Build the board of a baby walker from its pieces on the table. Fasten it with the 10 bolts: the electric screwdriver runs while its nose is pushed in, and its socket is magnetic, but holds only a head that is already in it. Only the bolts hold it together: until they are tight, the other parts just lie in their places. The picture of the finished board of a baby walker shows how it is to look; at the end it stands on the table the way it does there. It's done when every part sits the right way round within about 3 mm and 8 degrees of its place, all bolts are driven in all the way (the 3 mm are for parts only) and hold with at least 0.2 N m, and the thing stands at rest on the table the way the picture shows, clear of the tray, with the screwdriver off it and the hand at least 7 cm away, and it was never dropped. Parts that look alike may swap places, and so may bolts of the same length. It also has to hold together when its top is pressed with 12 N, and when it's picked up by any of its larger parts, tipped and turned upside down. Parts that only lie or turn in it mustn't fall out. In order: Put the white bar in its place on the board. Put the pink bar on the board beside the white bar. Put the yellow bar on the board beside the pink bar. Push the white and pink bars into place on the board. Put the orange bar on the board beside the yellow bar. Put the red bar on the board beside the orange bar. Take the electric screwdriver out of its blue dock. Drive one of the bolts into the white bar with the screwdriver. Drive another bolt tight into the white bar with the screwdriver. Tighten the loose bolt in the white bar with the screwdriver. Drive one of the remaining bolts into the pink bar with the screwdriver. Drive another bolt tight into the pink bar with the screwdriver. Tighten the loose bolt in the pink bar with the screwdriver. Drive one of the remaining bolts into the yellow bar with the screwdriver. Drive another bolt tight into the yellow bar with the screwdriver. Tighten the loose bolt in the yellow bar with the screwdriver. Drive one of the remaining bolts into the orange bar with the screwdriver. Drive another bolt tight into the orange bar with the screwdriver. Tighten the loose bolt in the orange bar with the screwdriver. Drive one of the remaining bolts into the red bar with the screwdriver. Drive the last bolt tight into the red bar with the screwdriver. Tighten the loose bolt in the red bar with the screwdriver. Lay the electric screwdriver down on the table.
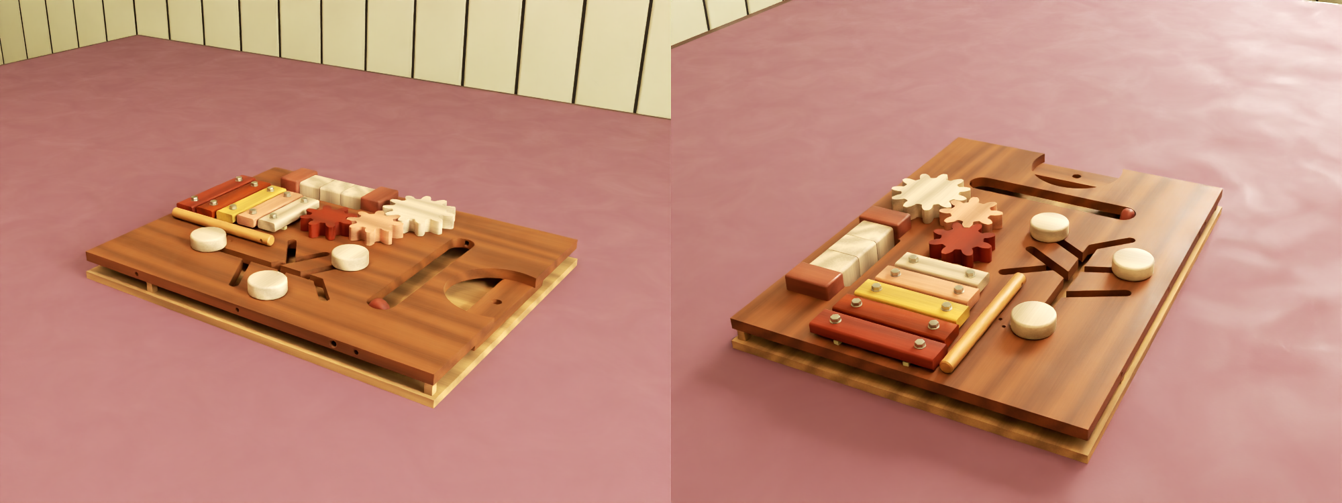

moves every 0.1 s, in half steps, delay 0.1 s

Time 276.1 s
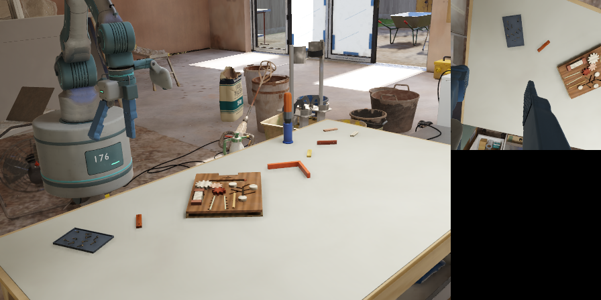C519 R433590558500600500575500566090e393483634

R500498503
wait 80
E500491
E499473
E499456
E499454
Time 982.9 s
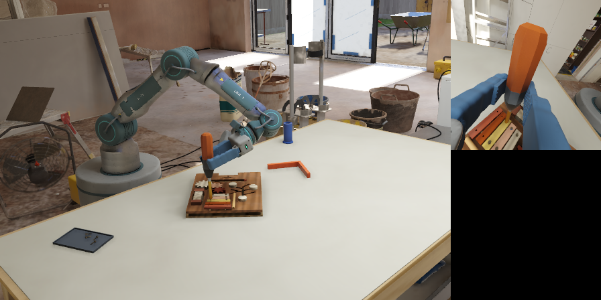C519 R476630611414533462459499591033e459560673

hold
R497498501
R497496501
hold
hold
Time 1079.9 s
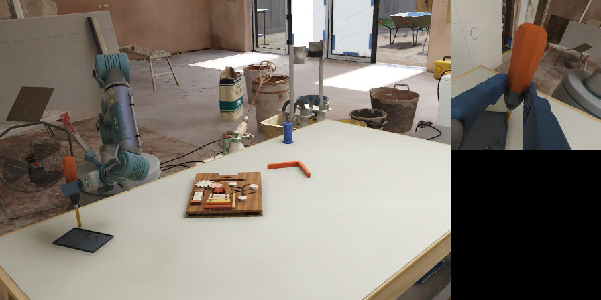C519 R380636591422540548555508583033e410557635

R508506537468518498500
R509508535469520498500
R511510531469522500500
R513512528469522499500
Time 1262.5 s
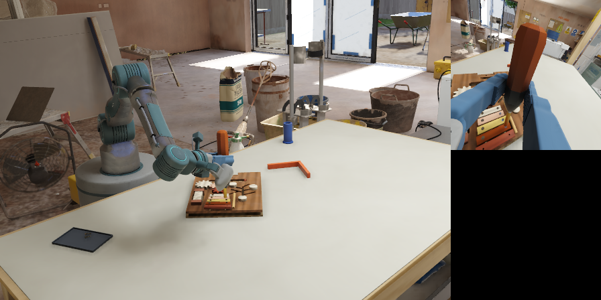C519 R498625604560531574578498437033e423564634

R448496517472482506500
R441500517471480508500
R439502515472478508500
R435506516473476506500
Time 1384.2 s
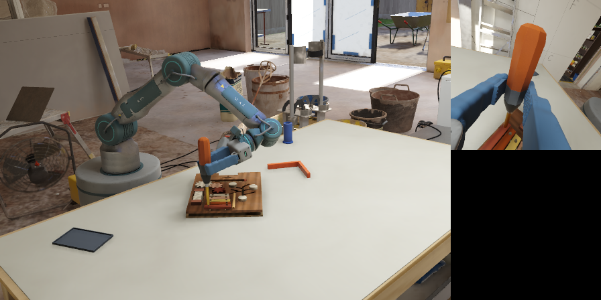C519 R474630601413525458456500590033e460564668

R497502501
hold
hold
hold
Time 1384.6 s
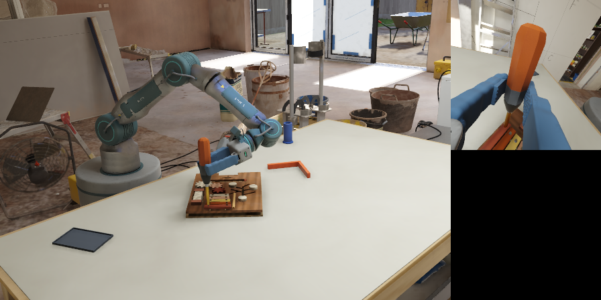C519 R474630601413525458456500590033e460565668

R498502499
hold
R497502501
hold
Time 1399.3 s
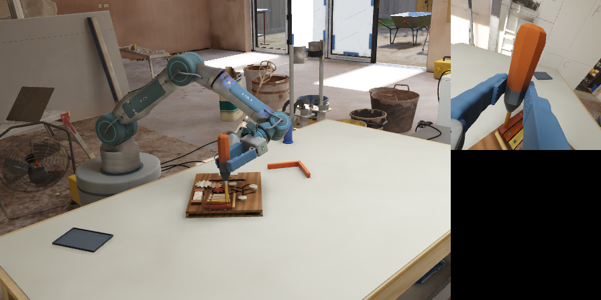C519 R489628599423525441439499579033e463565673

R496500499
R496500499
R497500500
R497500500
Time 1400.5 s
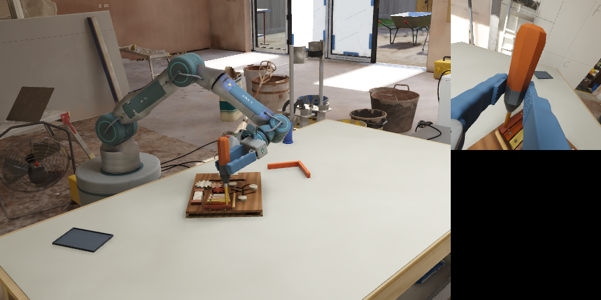C519 R489630598423525441439499579033e464566673

R498504499
R497506500
R499506502
hold
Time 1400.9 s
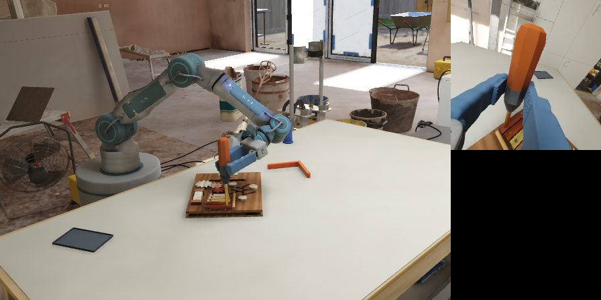C519 R489630598423525441439500579033e464567672

R497504500
hold
R496502499
hold
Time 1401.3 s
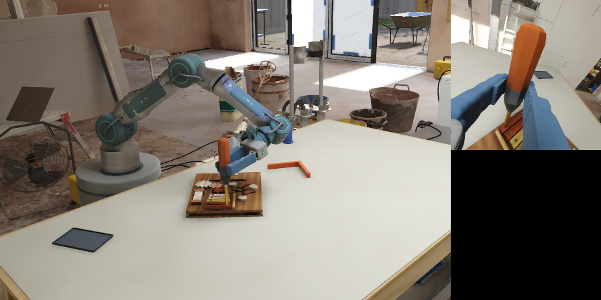C519 R489631599423525441439500579033e464567672

R496504499
hold
R498504499
hold
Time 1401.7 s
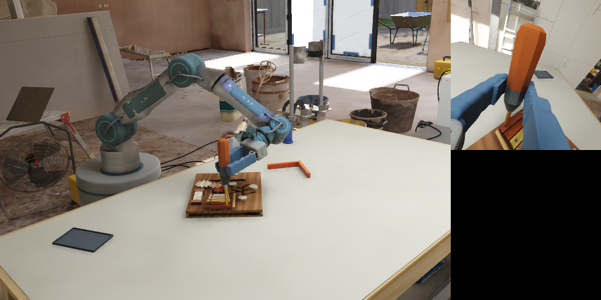C519 R489631598423525441439500579033e464567672

hold
R497502500
R497504500
hold
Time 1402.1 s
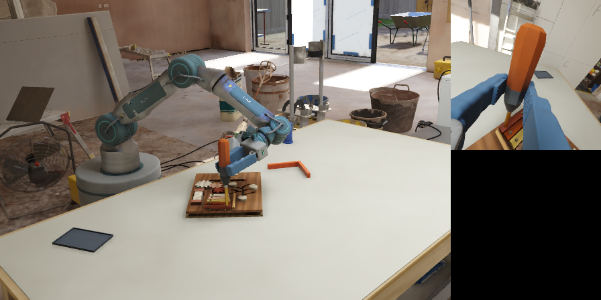C519 R489631598423525441439499579033e464567672

hold
hold
hold
R497504500
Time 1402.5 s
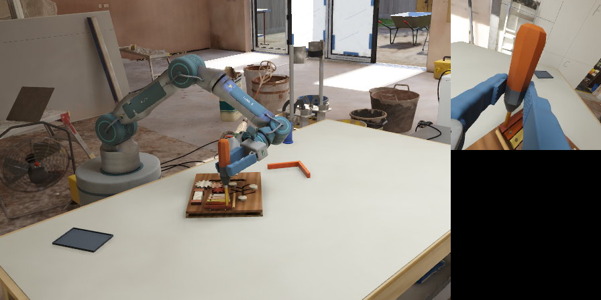C519 R489631598423525441439499579033e464567672

hold
hold
hold
R497504500
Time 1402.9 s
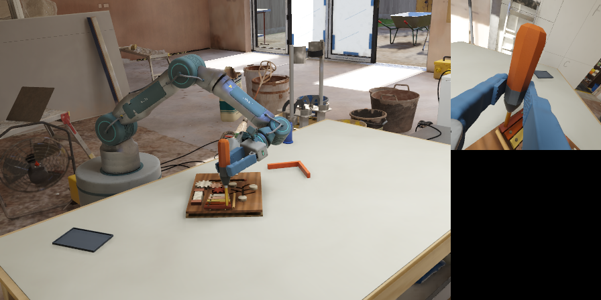C519 R489631598423525441439499579033e465567672

hold
hold
hold
hold
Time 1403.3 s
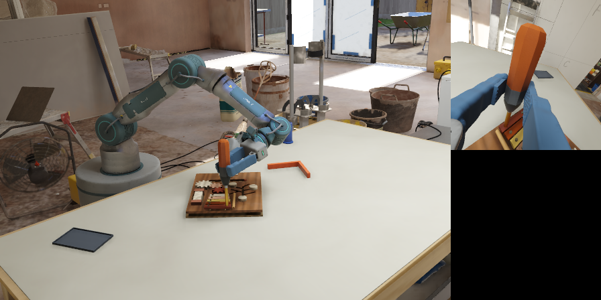C519 R489631599423525441439499579033e465567672

R497504500
hold
hold
R496504499
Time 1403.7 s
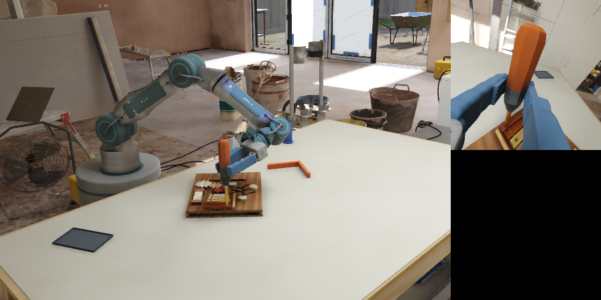C519 R489631599424525440438500579033e465567672

hold
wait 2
R498504499
hold
hold
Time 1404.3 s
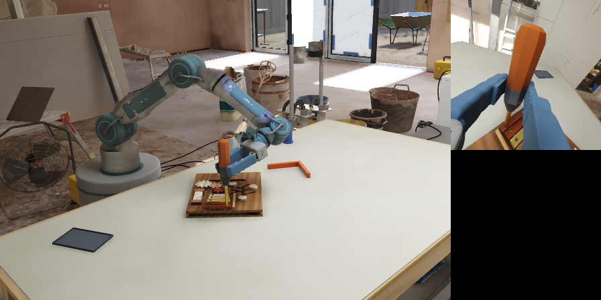C519 R489632599423525441439499579033e465568672

hold
R496504499
hold
hold
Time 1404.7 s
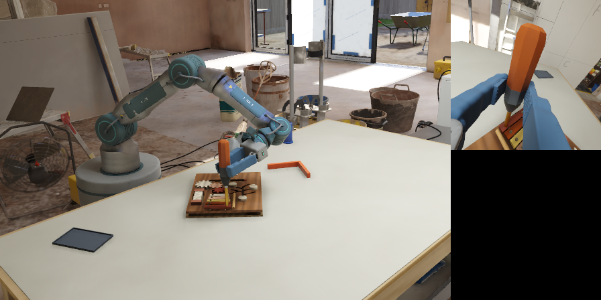C519 R489632599423525441439499579033e465567672

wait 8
R497502500
R497498500
R497496500500498500500
R497496498
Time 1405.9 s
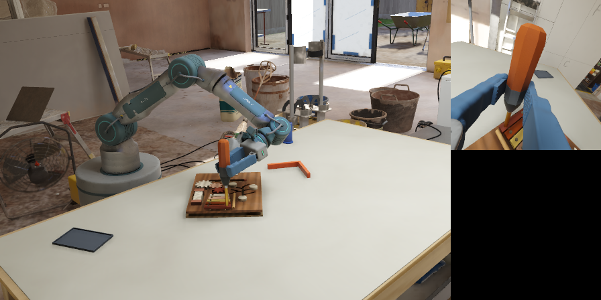C519 R489631599423525441439499579033e464567672

R497498498500496500500
R497498498500496500500
R497496500498496499500
hold
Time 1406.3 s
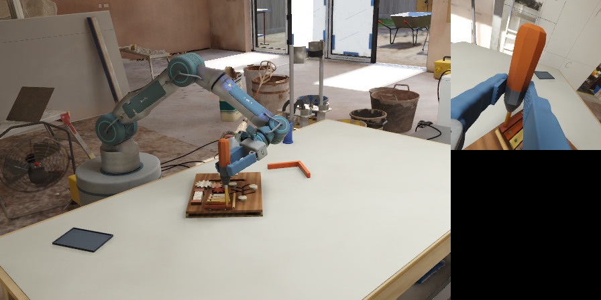C519 R489631598425525439437499577033e464566673

R497494500498498499500
R497492500
R497490500
R497488500
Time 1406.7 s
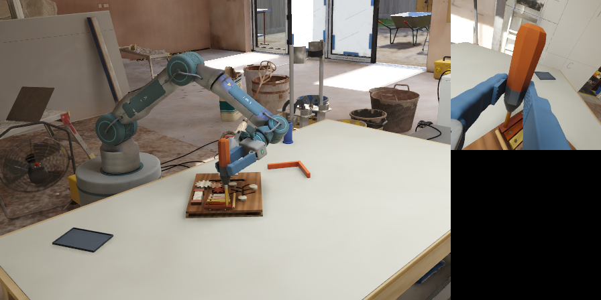C519 R489631598426525438436499577033e463565673

hold
hold
R497496500
hold
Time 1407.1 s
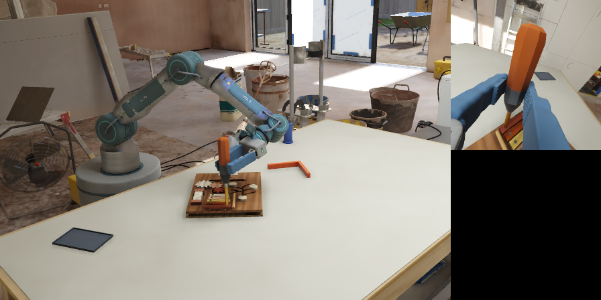C519 R489630598426525438436500577033e463565673

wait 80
R497492500
R497488500
R497486500
R497484500501500498500
R498480499502502494500
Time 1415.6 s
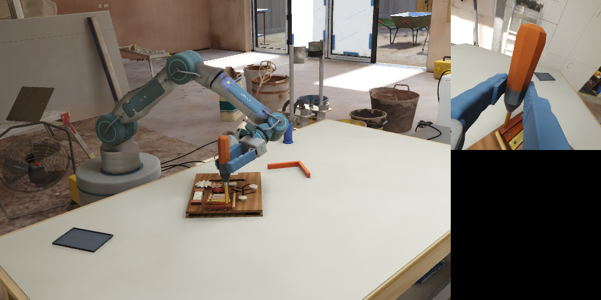C519 R489628598426525438436500577033e463564674

R498480496505504488500
R500488487511508481500
R502498478516510474500
R502506474516510472500
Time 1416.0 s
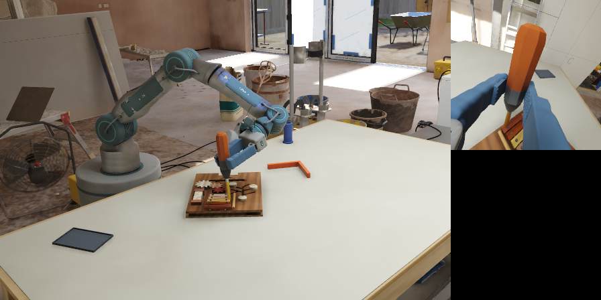C519 R489626596427537443439501579033e460562672

R502508477517510470500
R503508478516510470500
R503510478516512470500
R505514477517512470500
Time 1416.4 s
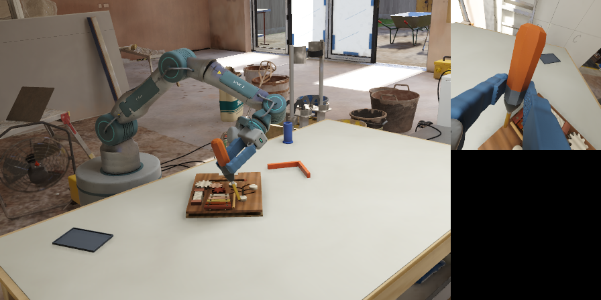C519 R491628591433559455446503584033e456561666

R506518475516510470500
R504520477517510470500
R505520478516512470500
R505522478516512470500
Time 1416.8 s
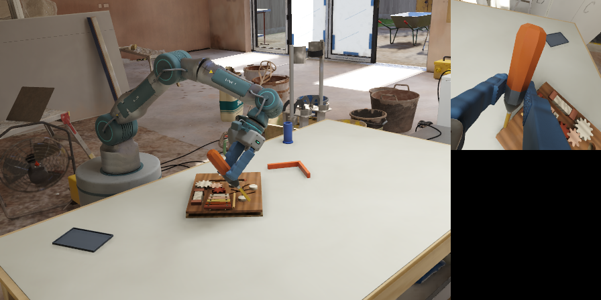C519 R492633586445578470454502589033e453562660

R506526478515510469500
R506526478517510468500
R505528478518512469500
R506530476517512470500
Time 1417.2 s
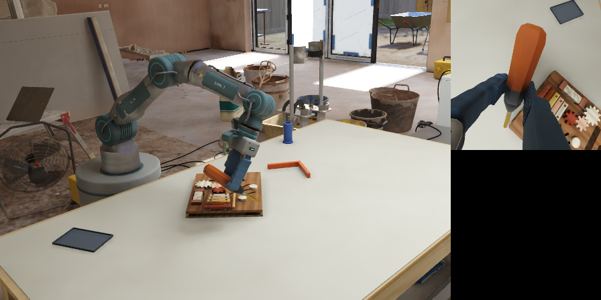C519 R494640581462591485462500593033e449564653

R506534479516510470500
R508536479515512469500
R507538479517512470500
R506542479518512470500
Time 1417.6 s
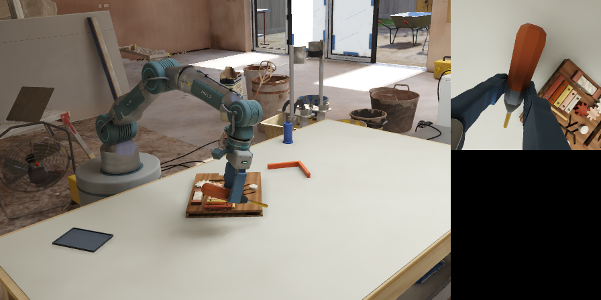C519 R496648576482598500470495595033e444568645

R505544481516510471500
R504546484515512471500
R505544487516512471500
R503536492515510470500
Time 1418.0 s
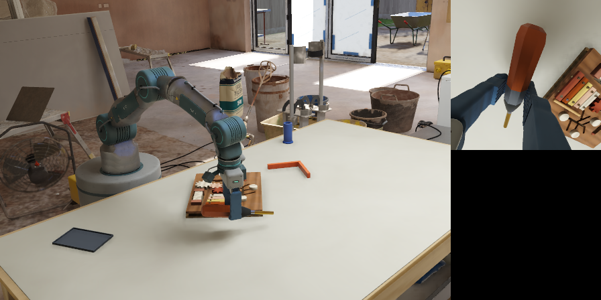C519 R498659572504599513476488596033e439573637

R503530496513510476500
R502524500510508483500
R502520502
R500510504500500498500
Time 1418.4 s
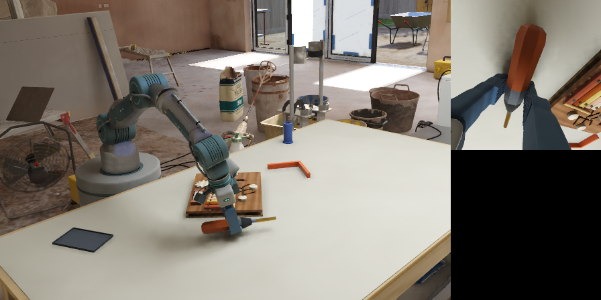C519 R498666570521595522480483596033e436575633

hold
hold
hold
hold
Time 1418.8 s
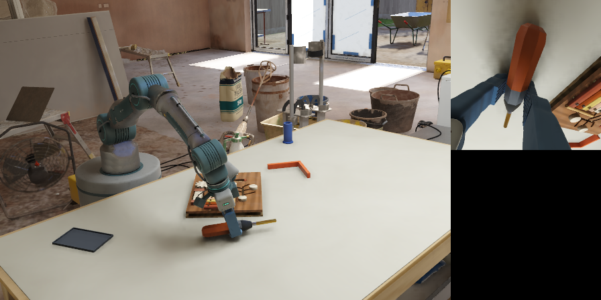C519 R498667571521595522480483596033e436575633

R498496502
R498498502
R500498502
R500500502
hold
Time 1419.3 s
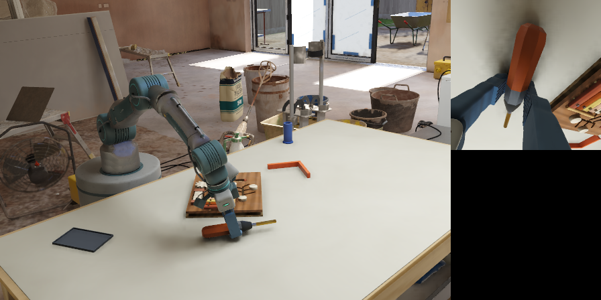C519 R499668571521595522480483596033e436575633

R498498502
R498498502
R500500502
R500500502
